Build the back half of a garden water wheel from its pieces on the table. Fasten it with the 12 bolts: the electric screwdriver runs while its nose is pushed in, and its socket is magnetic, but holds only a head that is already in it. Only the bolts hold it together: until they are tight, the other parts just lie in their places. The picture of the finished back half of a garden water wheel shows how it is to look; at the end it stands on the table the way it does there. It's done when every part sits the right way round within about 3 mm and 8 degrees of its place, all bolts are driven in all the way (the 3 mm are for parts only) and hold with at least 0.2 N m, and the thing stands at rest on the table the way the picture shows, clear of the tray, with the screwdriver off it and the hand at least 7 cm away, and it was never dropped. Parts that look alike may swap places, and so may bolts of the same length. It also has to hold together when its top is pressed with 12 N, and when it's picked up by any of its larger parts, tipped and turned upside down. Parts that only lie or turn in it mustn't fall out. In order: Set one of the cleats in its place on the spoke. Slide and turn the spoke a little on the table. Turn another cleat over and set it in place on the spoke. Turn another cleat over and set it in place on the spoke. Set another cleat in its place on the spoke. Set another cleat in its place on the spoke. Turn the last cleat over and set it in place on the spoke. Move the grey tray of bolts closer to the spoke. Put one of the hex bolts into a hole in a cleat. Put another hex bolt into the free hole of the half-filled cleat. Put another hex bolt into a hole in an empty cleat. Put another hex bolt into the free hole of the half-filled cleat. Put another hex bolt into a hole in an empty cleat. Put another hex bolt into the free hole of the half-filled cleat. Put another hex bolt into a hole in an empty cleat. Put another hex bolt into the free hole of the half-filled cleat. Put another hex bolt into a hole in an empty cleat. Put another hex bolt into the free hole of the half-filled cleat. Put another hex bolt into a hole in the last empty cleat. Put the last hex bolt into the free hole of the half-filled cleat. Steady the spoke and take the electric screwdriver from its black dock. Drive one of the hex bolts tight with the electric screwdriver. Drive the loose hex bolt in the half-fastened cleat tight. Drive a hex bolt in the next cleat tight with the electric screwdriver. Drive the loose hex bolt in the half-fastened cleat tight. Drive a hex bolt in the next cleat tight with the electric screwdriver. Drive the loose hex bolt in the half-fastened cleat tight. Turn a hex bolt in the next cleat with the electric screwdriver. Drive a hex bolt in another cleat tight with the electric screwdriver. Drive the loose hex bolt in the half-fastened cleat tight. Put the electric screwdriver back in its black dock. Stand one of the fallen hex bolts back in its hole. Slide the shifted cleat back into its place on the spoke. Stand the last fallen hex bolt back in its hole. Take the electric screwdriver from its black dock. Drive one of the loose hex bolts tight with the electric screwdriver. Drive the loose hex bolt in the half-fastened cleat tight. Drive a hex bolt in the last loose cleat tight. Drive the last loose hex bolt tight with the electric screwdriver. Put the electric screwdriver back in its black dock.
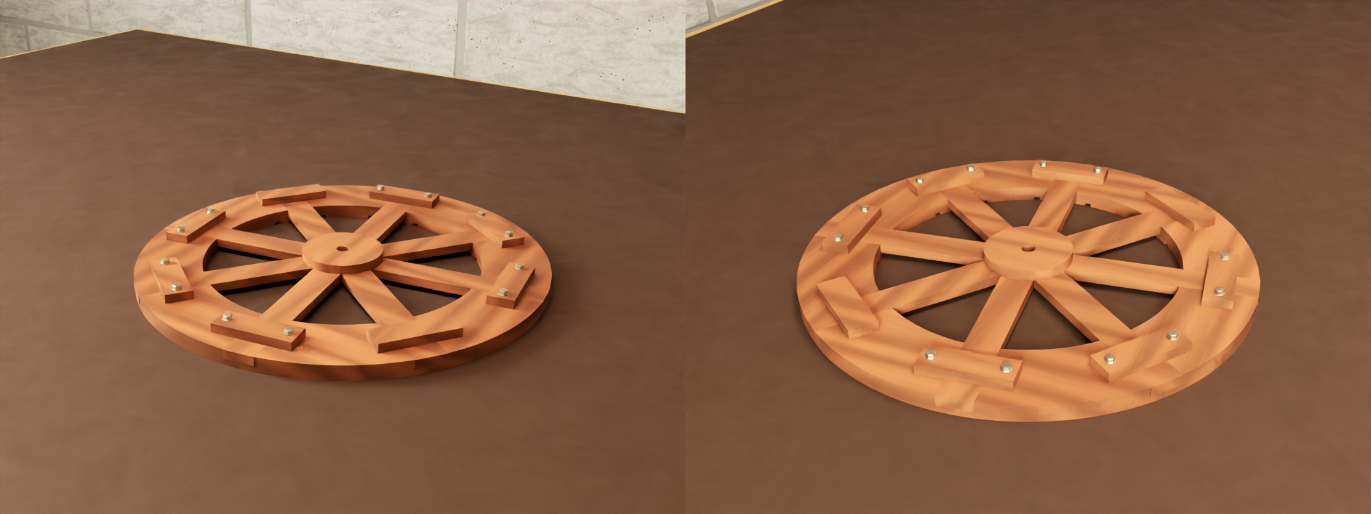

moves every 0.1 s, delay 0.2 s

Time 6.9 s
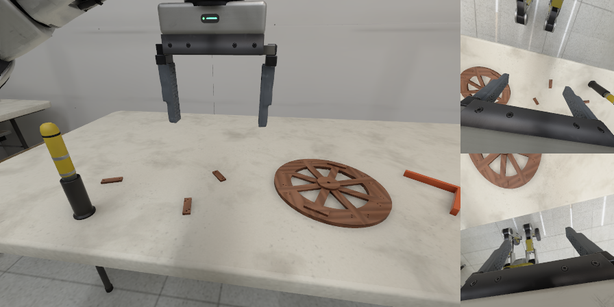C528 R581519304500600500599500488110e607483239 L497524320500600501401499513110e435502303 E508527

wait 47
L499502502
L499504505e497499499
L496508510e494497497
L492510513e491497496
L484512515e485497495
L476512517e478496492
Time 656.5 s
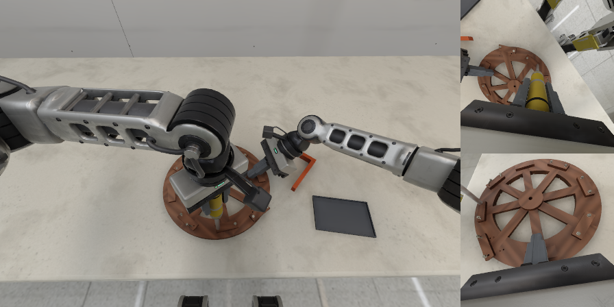C553 R516631332434574485477499597000e595566288 L494595294499600501420499440030e424547305 E500553

hold
hold
hold
L500509501
hold
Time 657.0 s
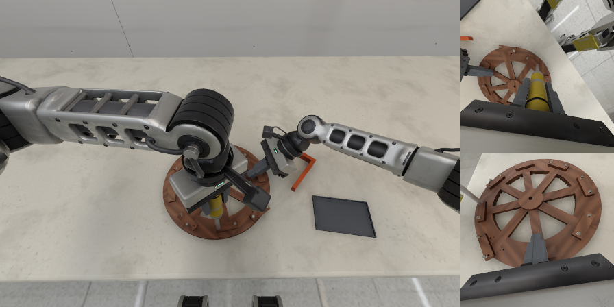C553 R516631332434574485477499597000e595566288 L494595294499600500420500440030e423547305 E500553

hold
hold
hold
hold
L499509500
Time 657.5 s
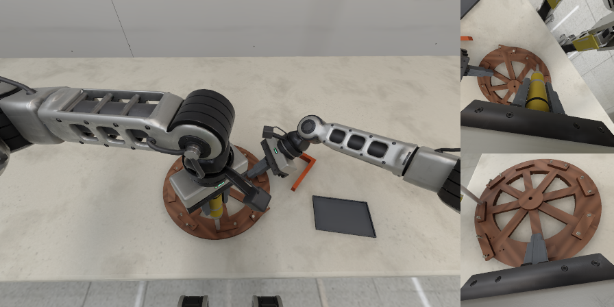C553 R516631332434574485477499597000e595566288 L494595294499600500420499440030e424547305 E500553

hold
hold
hold
hold
hold
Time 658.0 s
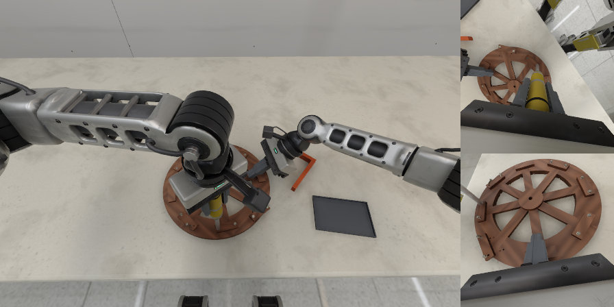C553 R516631332434574485477499597000e595566288 L494595294499600501420500440030e423547305 E500553

hold
hold
hold
hold
hold
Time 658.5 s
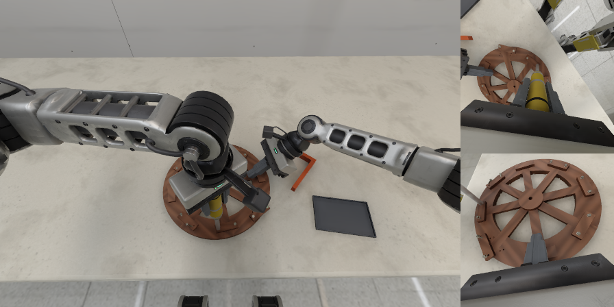C553 R516631332434574485477499597000e595566288 L494595294499600501420500440030e423547305 E500553

hold
hold
hold
hold
hold
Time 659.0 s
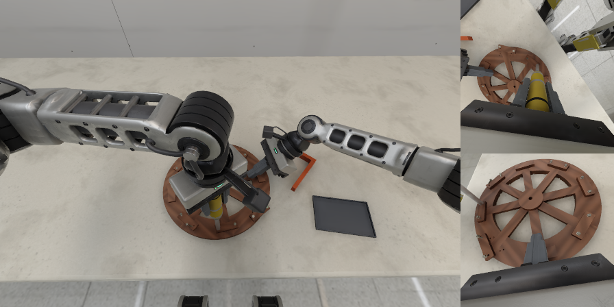C553 R516631332434574485477499597000e595566288 L494595294499600501420500440030e423547305 E500553

hold
hold
hold
hold
hold
hold
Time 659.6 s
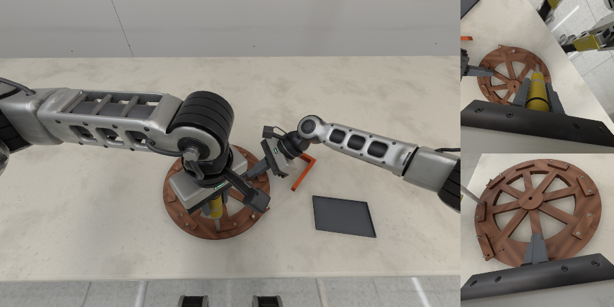C553 R516631332434574485477499597000e595566288 L494595294499600501420500440030e423547305 E500553

hold
hold
hold
hold
hold
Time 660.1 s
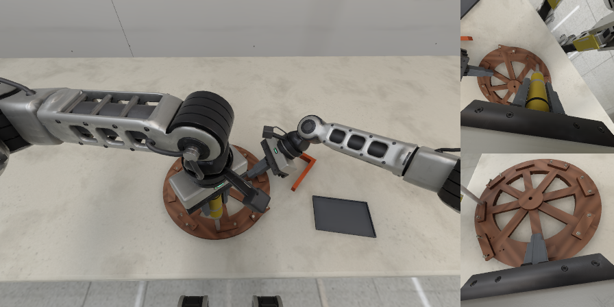C553 R516631332434574485477499597000e595566288 L494595294499600501420500440030e423547305 E500553

hold
hold
hold
hold
hold
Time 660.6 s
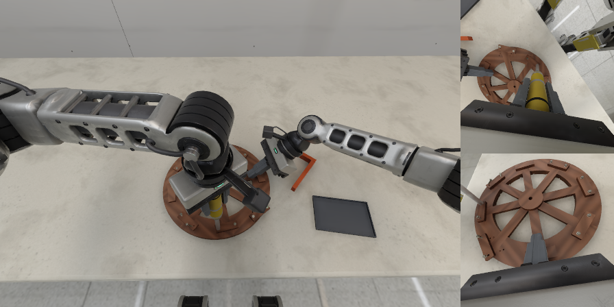C553 R516631332434574485477499597000e595566288 L494595294499600501420500440030e423547305 E500553

hold
hold
hold
hold
hold
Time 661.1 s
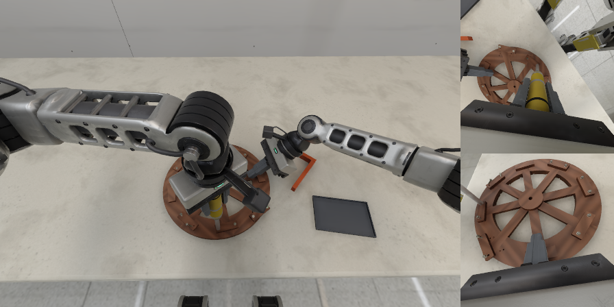C553 R516631332434574485477499597000e595566288 L494595294499600501420500440030e423547305 E500553

hold
hold
hold
hold
hold
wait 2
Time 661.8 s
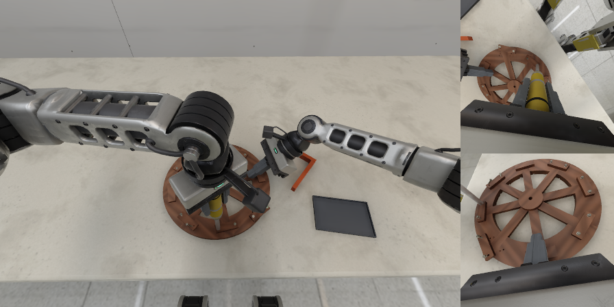C553 R516631332434574485477499597000e595566288 L494595294499600501420500440030e423547305 E500553

hold
hold
hold
hold
hold
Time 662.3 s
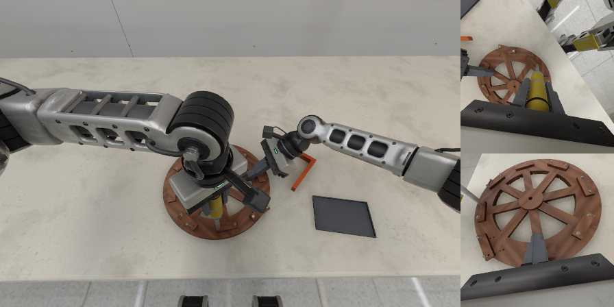C553 R516631332434574485477499597000e595566288 L494595294499600501420500440030e423547305 E500553

L499507501
L499506501
L499503501
L500501501
L500499500
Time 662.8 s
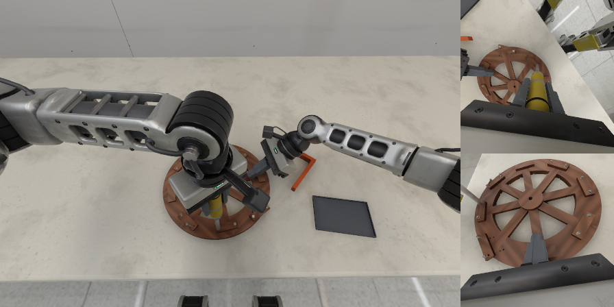C553 R516631332434573485477499597000e595566288 L494595294500600501420500440030e423547305 E500553

L500498500
L500497501
L500495501
L500490501
L502488501
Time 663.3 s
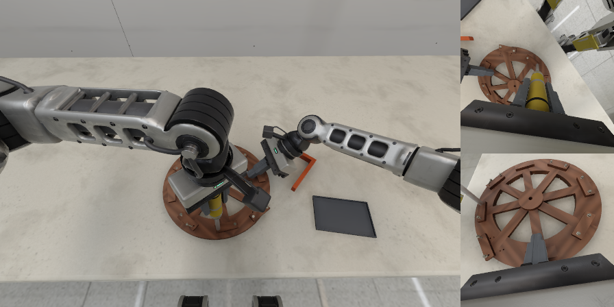C553 R516631332434573485477499597000e595566288 L494593294499600500420500440030e423546305 E500553

L507489502
L512490503
L515490505
L516493505
L516498504
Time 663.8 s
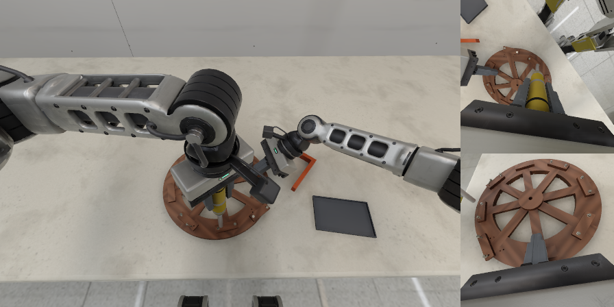C553 R516631332434573485477499597000e595566288 L499587295499600500420500440030e429543307 E500553

L514500503
L509501503
L505501502
hold
hold
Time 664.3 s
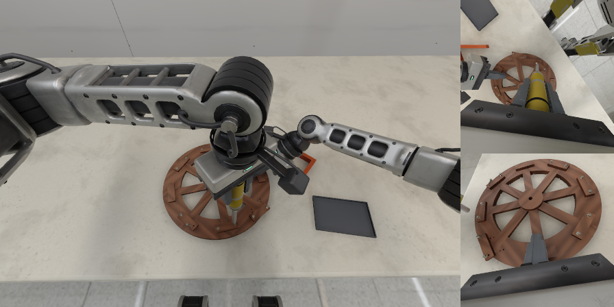C553 R516631332434573485477499597000e595566288 L505587296499600500420500440030e435543309 E500553

hold
hold
hold
hold
hold
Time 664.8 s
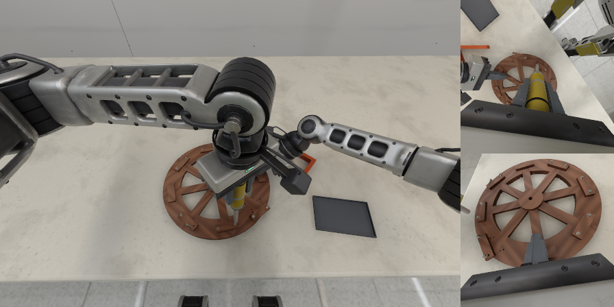C553 R516631332434573485477499597000e595566288 L505587296499600500420500440030e435543309 E500553

hold
hold
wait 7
L500501501
L500504501
L499506501
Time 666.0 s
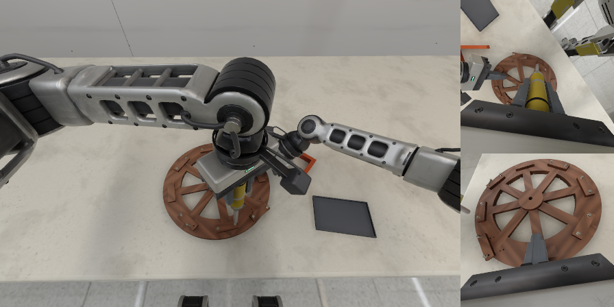C553 R516631332434573485477499597000e595566288 L505587296499600500420500440030e435543309 E500553

L499505501
L500505501
L500506501
L499506501
L499504502
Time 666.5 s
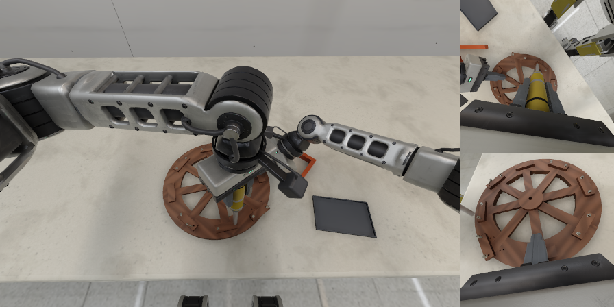C553 R516631332434573485477499597000e595566288 L505591296499600500420500440030e434545308 E500553

L500504502
L500504502
L500504501
L500505501
L500506501
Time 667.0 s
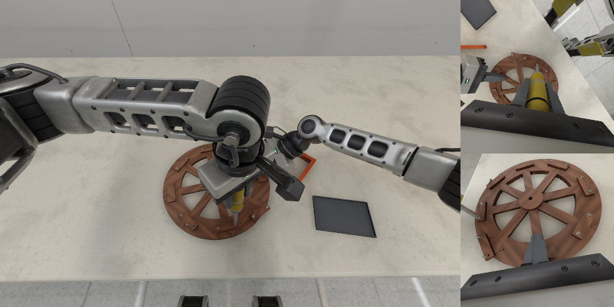C553 R516631332434573485477499597000e595566288 L505593296500600501420500440030e434546308 E500553

L501508501
L500508501
L500508501
hold
L499509501
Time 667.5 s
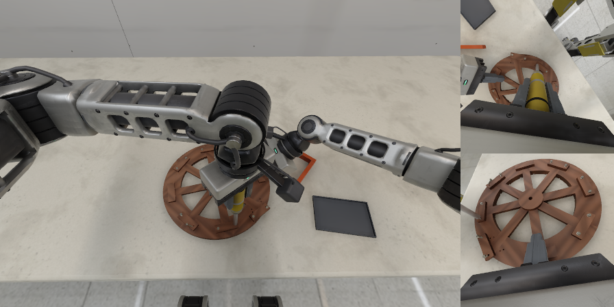C553 R516632332434574485477499597000e595566288 L505594297499600500420500440030e434546308 E500553

L499509500
hold
hold
hold
L500509501
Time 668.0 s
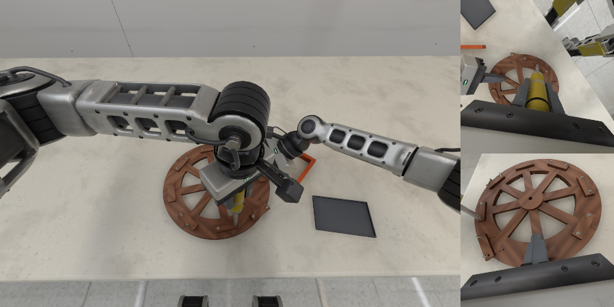C553 R516631332434573485477499597000e595566288 L505594297500600501420500440030e434547308 E500553

hold
L499509500
hold
hold
hold
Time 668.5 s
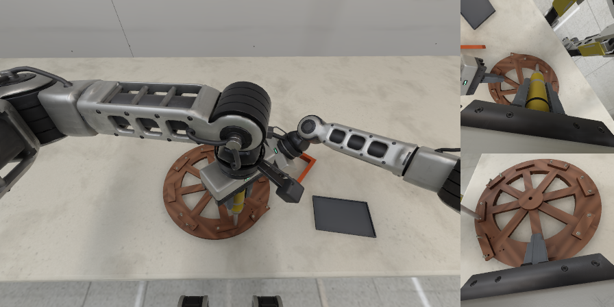C553 R516631332434574485477499597000e595566288 L505594297500600501420500440030e434547308 E500553

hold
hold
hold
hold
L499508501
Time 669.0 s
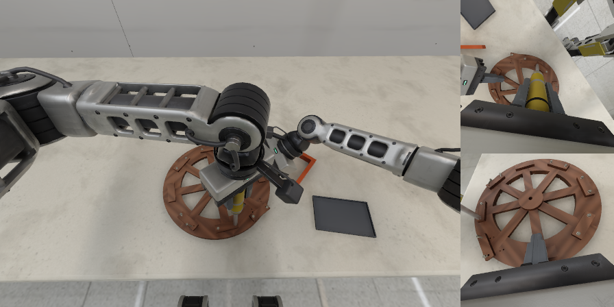C553 R516631332434574485477499597000e595566288 L505595296500600501420500440030e434547308 E500553

hold
hold
L500508500
hold
hold
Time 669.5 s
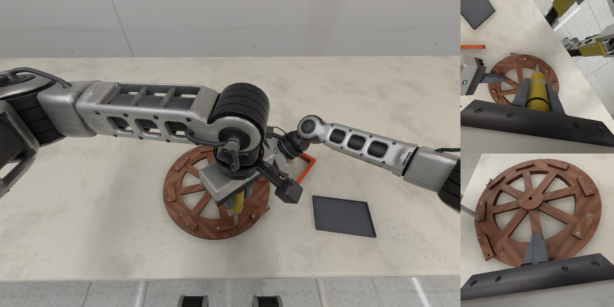C553 R516631332434574485477499597000e595566288 L505595297500600501420500440030e434547308 E500553

L499508501
hold
L500509500
hold
hold
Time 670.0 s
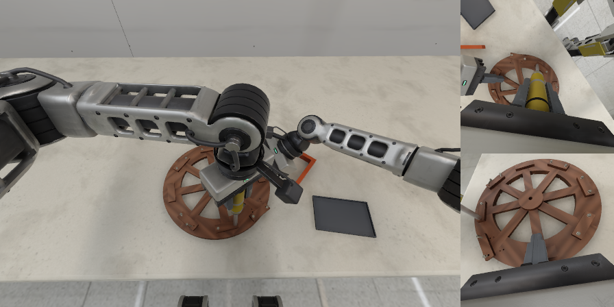C553 R516631332434574485477499597000e595566288 L505595296499600501420500440030e434547308 E500553

hold
hold
hold
L500509501
hold
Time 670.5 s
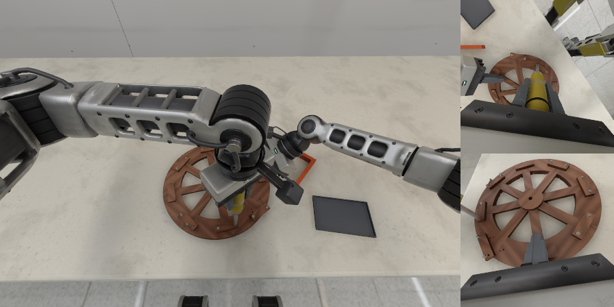C553 R516631332434574485477499597000e595566288 L505595296499600501420500440030e434547308 E500553

L500508500
hold
hold
L500508500
hold
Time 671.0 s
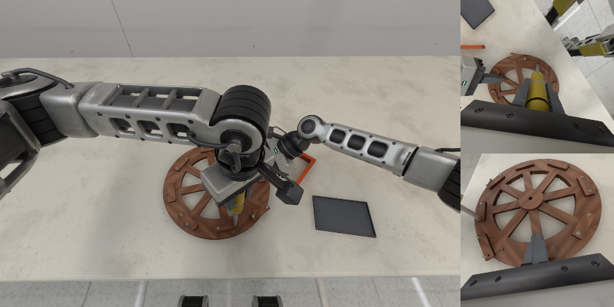C553 R516631332434574485477499597000e595566288 L505595296499600501420500440030e434547308 E500553

hold
L500508501
hold
hold
hold
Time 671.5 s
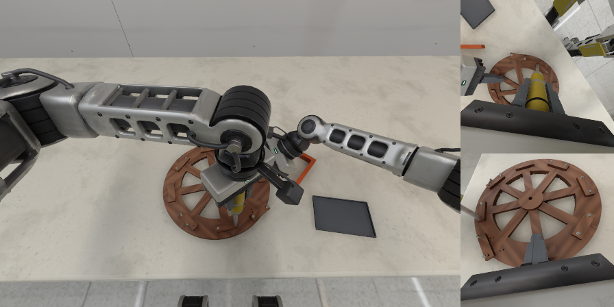C553 R516631332434574485477499597000e595566288 L505595296499600501420500440030e434547308 E500553

hold
hold
hold
hold
hold
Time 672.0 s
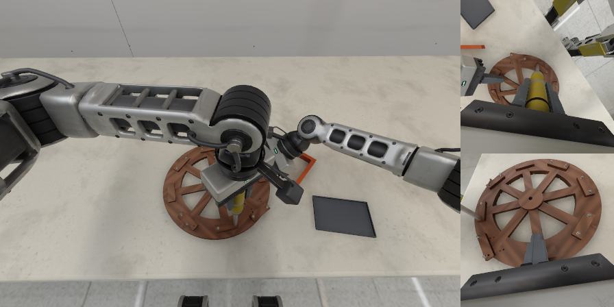C553 R516631332434574485477499597000e595566288 L505595297499600501420500440030e434547308 E500553

hold
hold
hold
hold
hold
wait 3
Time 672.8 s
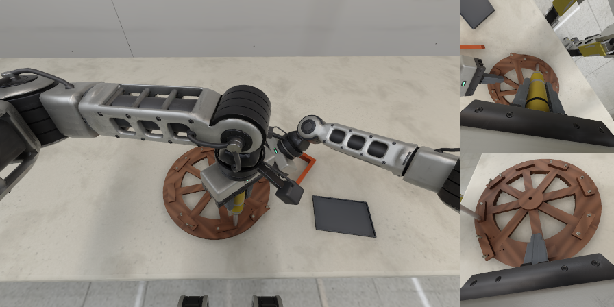C553 R516631332434574485477499597000e595566288 L505595297499600501420500440030e434547308 E500553

hold
hold
hold
hold
hold
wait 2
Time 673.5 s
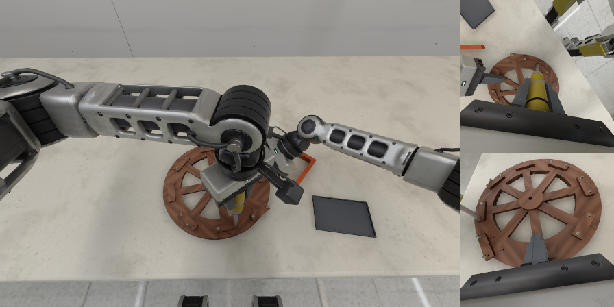C553 R516631332434574485477499597000e595566288 L505595297499600501420500440030e434547308 E500553

hold
hold
hold
hold
hold
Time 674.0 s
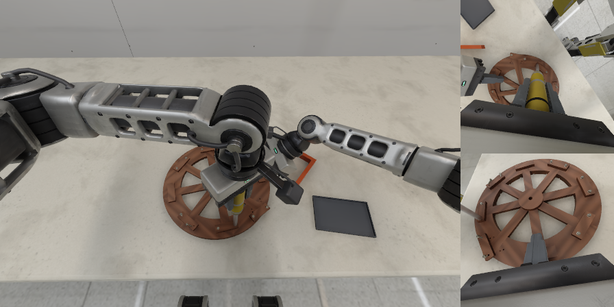C553 R516631332434574485477499597000e595566288 L505595297499600501420500440030e434547308 E500553

hold
hold
hold
hold
hold
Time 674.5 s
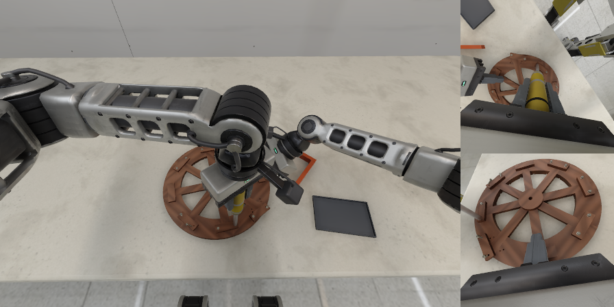C553 R516631332434574485477499597000e595566288 L505595297499600501420500440030e434547308 E500553

L500507500
L499505500
L499503500
L499501500
L500499500
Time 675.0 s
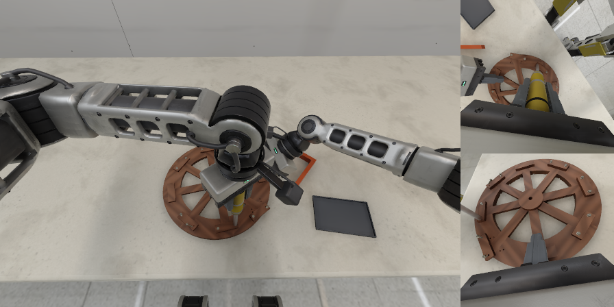C553 R516631332434573485477499597000e595566288 L505595296500600501420500440030e434547308 E500553

L500497501
L500496501
L498491500
L495487499
L488486500
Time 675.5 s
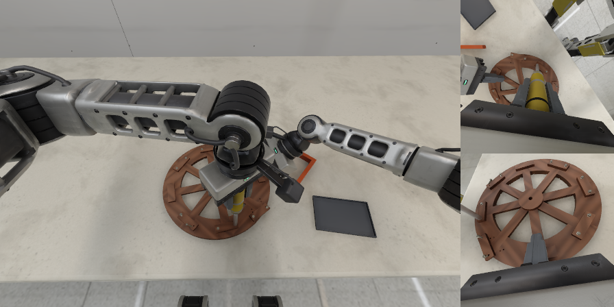C553 R516631332434573485477499597000e595566288 L504592296500600500420500440030e434546308 E500553

L479484500
L469485501
L461488501
L455490501
L453491500
